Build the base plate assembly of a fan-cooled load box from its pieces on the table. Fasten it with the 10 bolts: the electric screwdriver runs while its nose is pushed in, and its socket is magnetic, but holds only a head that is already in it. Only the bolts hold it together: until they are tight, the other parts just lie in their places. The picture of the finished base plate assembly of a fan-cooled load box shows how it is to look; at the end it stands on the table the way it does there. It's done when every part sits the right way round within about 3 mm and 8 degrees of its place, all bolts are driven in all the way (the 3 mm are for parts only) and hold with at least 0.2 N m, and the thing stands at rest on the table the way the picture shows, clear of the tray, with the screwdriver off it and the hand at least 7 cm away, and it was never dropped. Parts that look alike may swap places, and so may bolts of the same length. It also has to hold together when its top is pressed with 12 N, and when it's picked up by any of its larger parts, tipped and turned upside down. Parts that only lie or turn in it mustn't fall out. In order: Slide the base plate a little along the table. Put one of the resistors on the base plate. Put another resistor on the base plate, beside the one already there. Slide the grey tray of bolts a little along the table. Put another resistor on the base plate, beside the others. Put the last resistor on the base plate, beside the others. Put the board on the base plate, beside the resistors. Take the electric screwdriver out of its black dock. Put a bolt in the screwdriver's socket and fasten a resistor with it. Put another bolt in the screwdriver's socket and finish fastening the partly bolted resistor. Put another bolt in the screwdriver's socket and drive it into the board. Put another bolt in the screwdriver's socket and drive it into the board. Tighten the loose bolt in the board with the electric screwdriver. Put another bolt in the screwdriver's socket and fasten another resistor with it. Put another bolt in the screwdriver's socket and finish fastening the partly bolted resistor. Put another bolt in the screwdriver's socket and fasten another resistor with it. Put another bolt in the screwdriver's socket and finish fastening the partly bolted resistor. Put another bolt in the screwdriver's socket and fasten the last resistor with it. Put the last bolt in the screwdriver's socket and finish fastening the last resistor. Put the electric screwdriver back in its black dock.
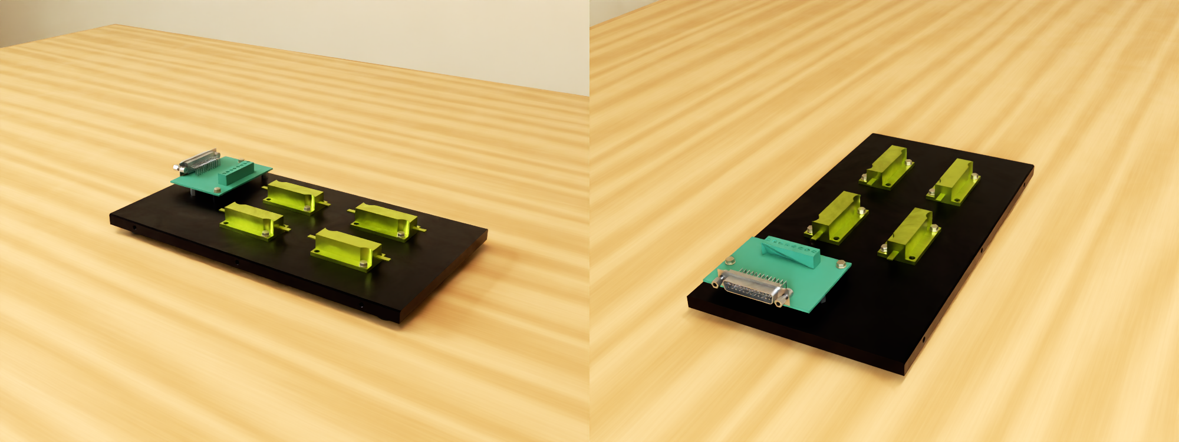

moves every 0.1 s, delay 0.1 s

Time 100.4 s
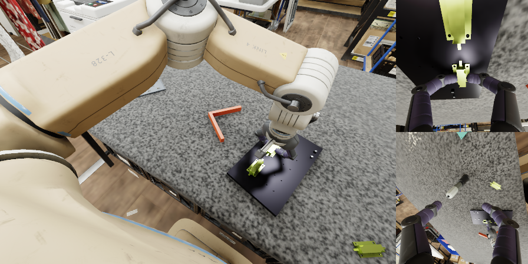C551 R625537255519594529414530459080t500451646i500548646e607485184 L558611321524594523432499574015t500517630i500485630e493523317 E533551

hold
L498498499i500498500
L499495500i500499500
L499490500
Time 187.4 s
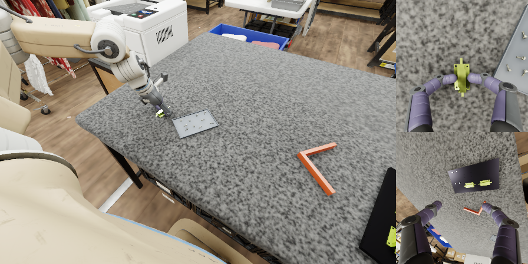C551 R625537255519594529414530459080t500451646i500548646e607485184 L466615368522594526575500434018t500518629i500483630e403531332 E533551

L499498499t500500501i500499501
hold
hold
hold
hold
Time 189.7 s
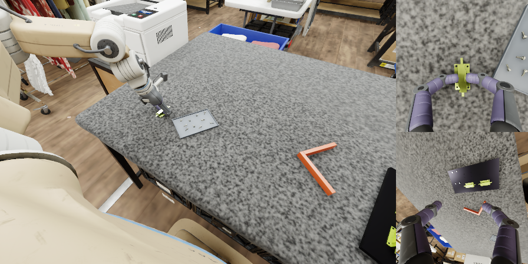C551 R625537255519594529414530459080t500451646i500548646e608485184 L466614368522594526575500434009t500514630i500488630e403531332 E533551

L501483499
L503478498
L505475496500501500500
L512475492
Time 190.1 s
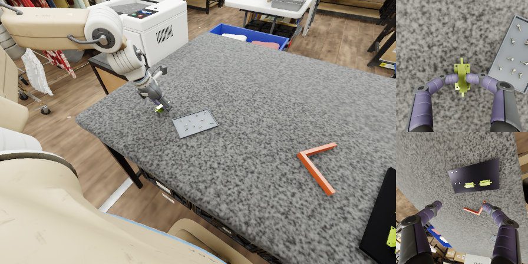C551 R625537255519594529414530459080t500451646i500548646e608485184 L467607368522594526575500434009t500514630i500488630e403529331 E533551

L521477488
L530483484500501500500
L538488480
L544492475499502500500e542483513
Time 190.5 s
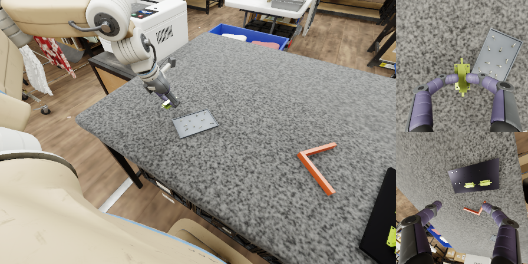C551 R625537255519594529414530459080t500451646i500548646e608485184 L477599362523594525574500433009t500514630i500488630e409524333 E533551

L546492473
L548492472500502500500
L548493472
L550492472500502500500
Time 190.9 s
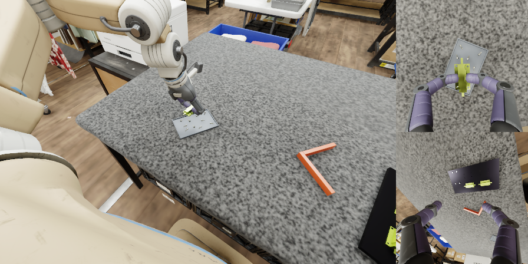C551 R625538255519594529414530459080t500451646i500548646e608485184 L497597351523594524573500431009t500514630i500488630e427518338 E533551

L549492472e554488496
L549493472500502499500e554483489
L548494473500502499500
L549494473
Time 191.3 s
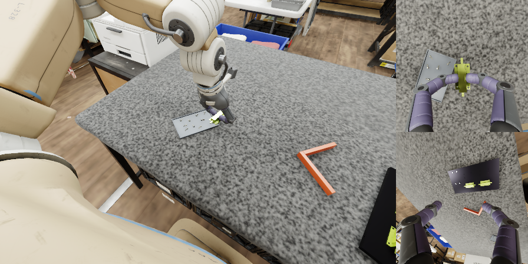C551 R625537255519594529414530459080t500451646i500548646e607485184 L518594339523594524571500430009t500514630i500488630e450512336 E533551

L548495473500502500500
L547494473e547497477
L544494474500502499500
L540495477
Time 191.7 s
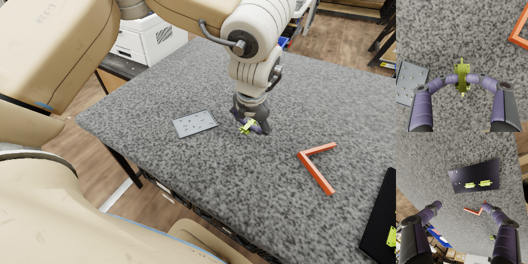C551 R625537255519594529414530459080t500451646i500548646e607485184 L538592328523595523570501428009t500514630i500488630e472509328 E533551

L533496481500501499500
L524497486500501499500
L516497491
L508498496
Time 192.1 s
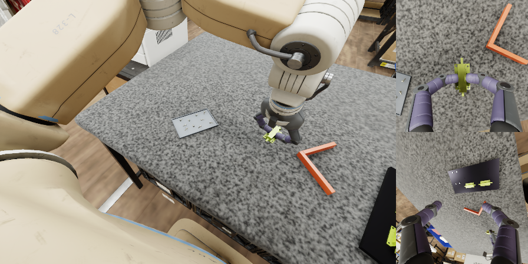C551 R625537255519594529414530459080t500451646i500548646e606485184 L552591321524595522569500427009t500514630i500488630e485509319 E533551

hold
L499499499
hold
hold
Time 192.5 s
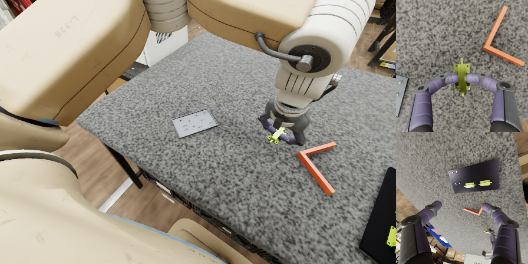C551 R625537255519594529414530459080t500451646i500548646e607485184 L553591320524594522568500427009t500514630i500488630e487509317 E533551

hold
B500496500
B500487500
B500477500
B500467500
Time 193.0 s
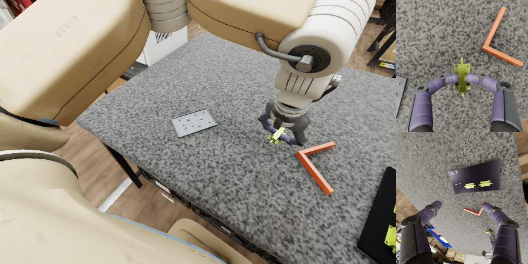C551 R625536255519594529414530459080t500451646i500548646e608485183 L554591320525594522568499427009t500514630i500488630e488509317 E533551

B500458499
B500449499
B500442500
B500436500
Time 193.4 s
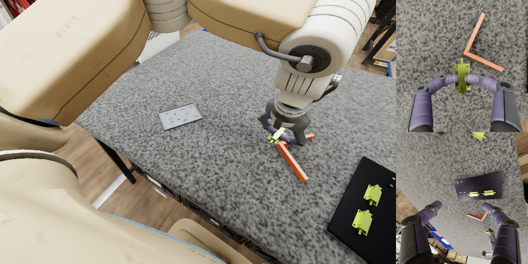C551 R625537255519594529414530459080t500451646i500548646e607485183 L553591320525594522568500427009t500514630i500488630e487510317 E533551

B500434499
B501432499
B501432499
B500433499
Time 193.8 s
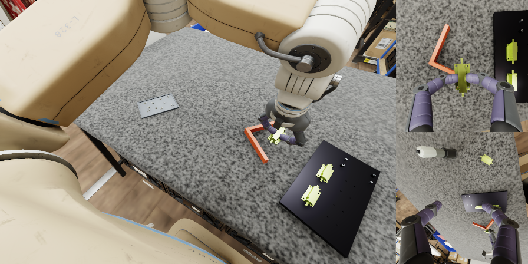C551 R625537255519594529414530459080t500451646i500548646e607485184 L553591320524594523568500427009t500514630i500488630e487510317 E533551

B500435499
B500437499
B500445499
B500450500
